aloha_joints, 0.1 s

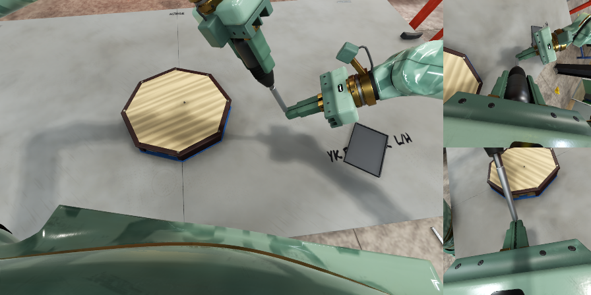R joints 104 59 -108 116 133 -45 137, 455 -121 128, 0 74 -68, 100 0 0, 2. L joints 104 31 -79 110 -100 78 20, 456 -18 257, 0 -58 -82, -61 -64 46, 36. Torso joints 237. Base. Camera 171 8 489, 43 6 -90, 14 -99 0
[1.823, 0.535, -1.379, 1.927, -1.744, 1.356, 0.349, 0.33, 1.812, 1.022, -1.888, 2.020, 2.328, -0.782, 2.390, 0.01, 0.237, 0.000, 0.000, 0.000]

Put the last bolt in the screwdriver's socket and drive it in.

[1.826, 0.535, -1.382, 1.926, -1.740, 1.354, 0.293, 0.13, 1.812, 1.022, -1.888, 2.020, 2.328, -0.781, 2.390, 0.00, 0.237, 0.000, 0.000, 0.000]
